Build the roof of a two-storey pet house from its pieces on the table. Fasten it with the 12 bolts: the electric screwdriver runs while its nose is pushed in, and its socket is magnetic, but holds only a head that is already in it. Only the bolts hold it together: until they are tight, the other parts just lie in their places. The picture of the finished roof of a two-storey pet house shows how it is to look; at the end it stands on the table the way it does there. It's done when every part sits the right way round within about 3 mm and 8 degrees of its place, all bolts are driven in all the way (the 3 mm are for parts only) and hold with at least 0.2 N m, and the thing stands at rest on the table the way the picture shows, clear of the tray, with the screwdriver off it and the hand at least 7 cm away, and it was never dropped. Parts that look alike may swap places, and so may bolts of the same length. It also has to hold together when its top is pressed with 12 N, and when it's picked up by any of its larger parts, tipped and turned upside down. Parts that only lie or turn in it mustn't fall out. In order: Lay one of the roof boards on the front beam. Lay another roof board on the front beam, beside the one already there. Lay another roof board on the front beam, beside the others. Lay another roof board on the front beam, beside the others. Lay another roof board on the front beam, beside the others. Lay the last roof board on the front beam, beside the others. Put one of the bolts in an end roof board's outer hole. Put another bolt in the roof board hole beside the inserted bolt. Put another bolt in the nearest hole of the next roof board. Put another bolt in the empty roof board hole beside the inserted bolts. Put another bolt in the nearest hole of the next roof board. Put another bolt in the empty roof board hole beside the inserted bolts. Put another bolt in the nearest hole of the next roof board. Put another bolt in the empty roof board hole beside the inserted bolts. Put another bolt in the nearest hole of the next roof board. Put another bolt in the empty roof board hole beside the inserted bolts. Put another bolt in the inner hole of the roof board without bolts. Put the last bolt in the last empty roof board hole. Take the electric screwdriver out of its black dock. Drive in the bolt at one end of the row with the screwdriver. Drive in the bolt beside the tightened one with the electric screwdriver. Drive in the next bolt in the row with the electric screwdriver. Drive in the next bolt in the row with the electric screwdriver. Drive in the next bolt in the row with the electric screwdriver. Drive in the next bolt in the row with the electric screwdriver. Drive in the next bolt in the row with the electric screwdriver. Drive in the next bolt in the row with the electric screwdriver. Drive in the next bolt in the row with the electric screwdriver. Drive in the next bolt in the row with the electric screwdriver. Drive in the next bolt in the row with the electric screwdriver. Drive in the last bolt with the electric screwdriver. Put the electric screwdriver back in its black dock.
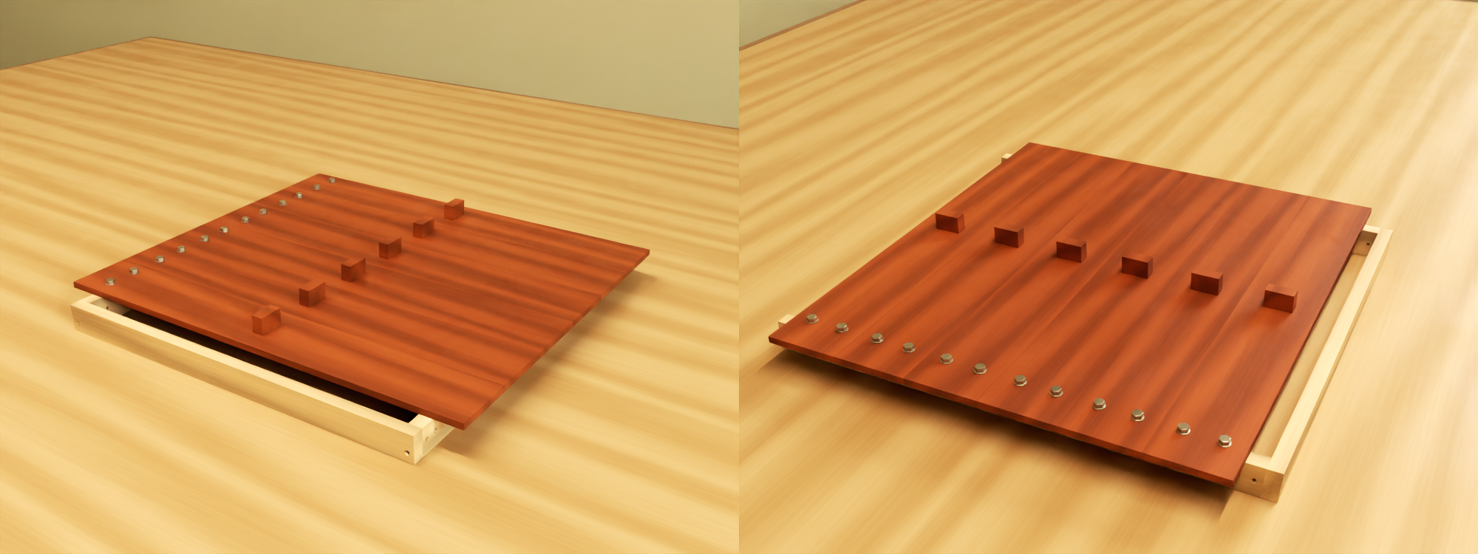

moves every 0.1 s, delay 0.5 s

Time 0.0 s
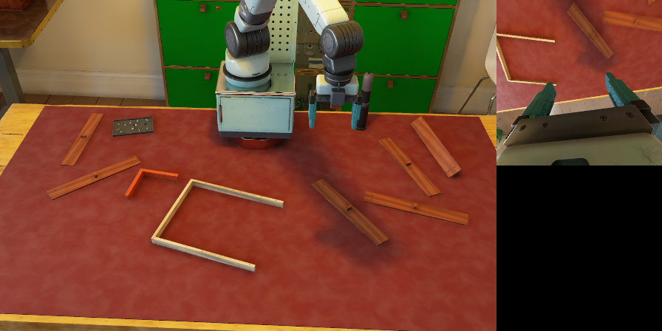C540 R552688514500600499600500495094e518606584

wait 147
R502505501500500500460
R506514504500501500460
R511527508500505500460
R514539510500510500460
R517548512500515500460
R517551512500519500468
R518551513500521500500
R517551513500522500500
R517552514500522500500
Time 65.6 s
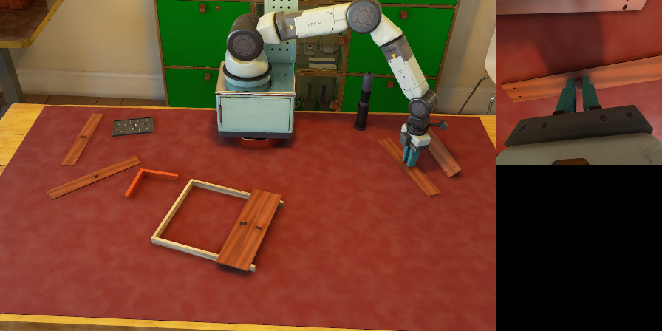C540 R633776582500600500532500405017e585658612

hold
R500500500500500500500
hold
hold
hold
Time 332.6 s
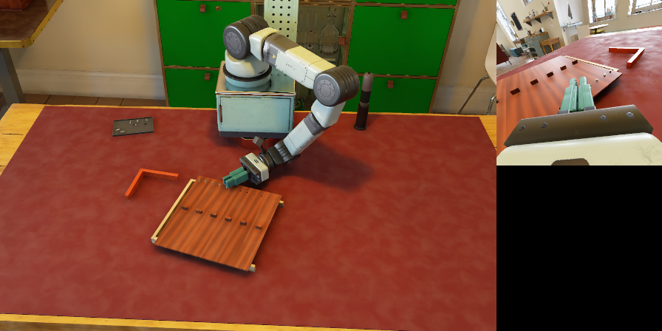C540 R480768549416511447446501584006e561688561

hold
hold
hold
hold
hold
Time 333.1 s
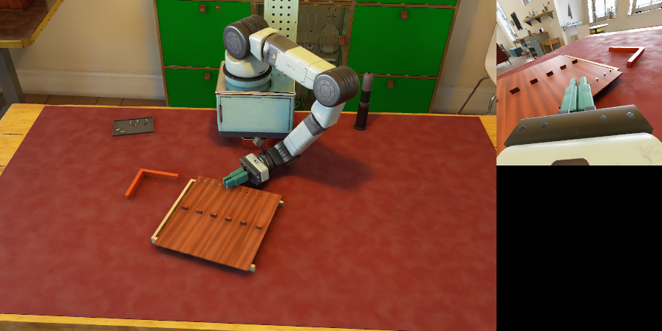C540 R480768549416511447446500584006e560689561

hold
hold
hold
hold
hold
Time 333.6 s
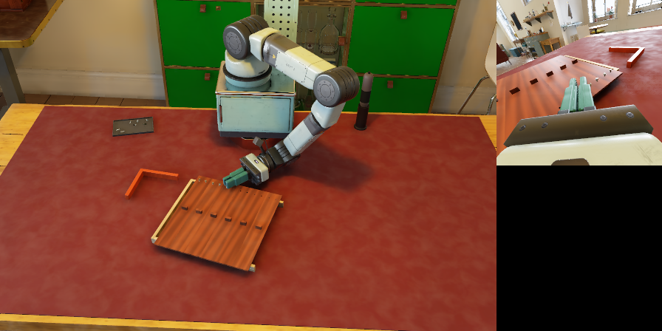C540 R480768549416511447446500584006e560689561

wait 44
R500502500
R500503500
hold
R500501500500500500515
R500500500500500500506
hold
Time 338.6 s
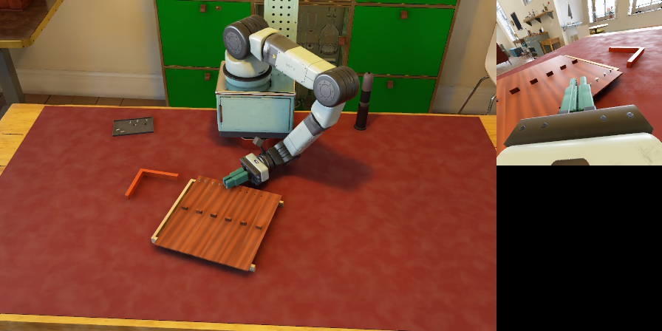C540 R480769549416511447446500584006e560689561

hold
hold
hold
R500498500500500500514
R498491500
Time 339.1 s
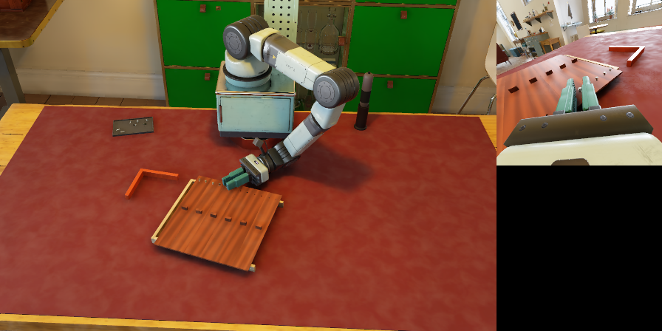C540 R480769549416511447446500584021e560690561

R493484499501501499500
R480480497501504499500
R466479495501509498500
R454484496502516496500
R448489498503522493500
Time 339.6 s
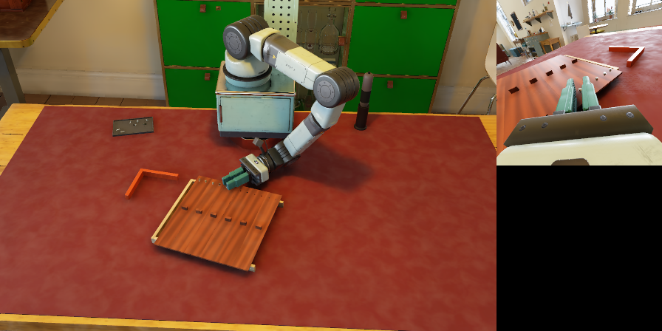C540 R480769549416511447446500584023e560689561

R448494501503528491500
R451497504502532490500
R456497506501532489500
R458496507499532489500
R460496507498533490500
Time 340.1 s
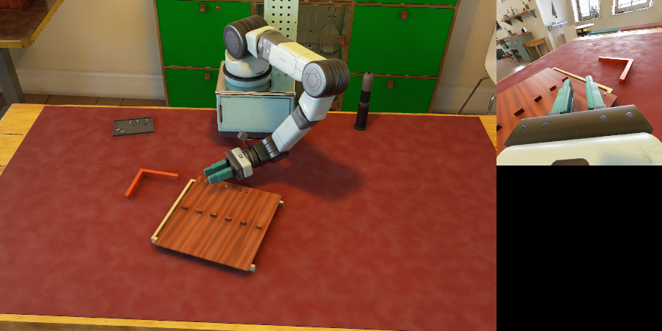C540 R464759547409516463462500593026e551678554

R460497508497533490500
R461498509496533490500e423484504
R461500510494533490500
R462500512493533491500
R463501516493534492500
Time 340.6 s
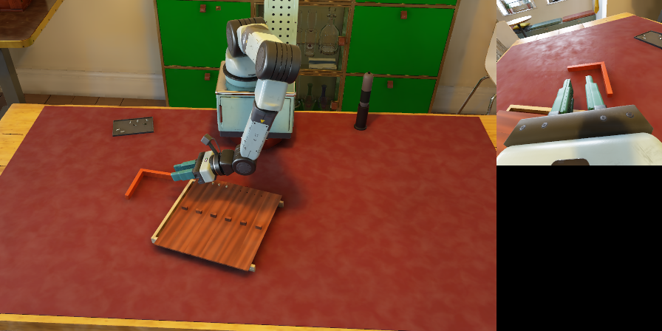C540 R441757549407533512513500599026e518659542

R466500519492533493500
R469500522491532494500
R471500526490533496500
R476501529490533497500
R480501531489533498500
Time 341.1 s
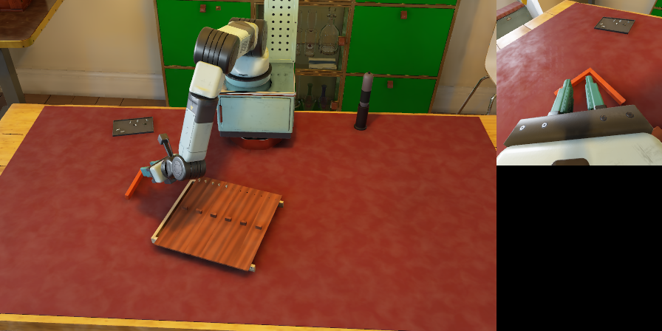C540 R421756553437551558568501574026e479652545

R482502534489533499500
R487503536489533501500
R491504537489533502500
R494505539490533503500
R496505538490533504500
